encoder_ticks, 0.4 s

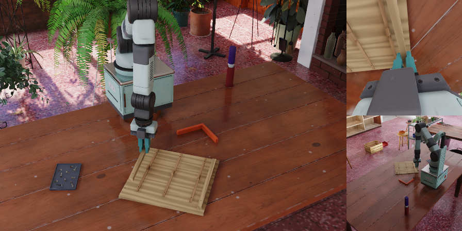R joints 15 47 -3 130 33 4 -7, 331 -134 60, 0 0 -100, -67 -75 0, 14. Camera 1553 -698 1068, -73 42 -54, 48 88 2
2218,2577,2014,3529,2419,2095,1963,14

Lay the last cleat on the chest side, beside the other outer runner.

2206,2602,2026,3519,2445,2078,1991,0
